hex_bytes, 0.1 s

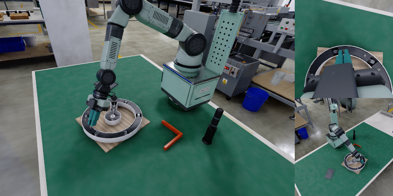R -222 542 537, -26 84 -47, -87 1 50, 6. Camera 616, 4 58 81, 100 -6 0

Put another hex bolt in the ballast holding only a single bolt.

800800800800800800FF4
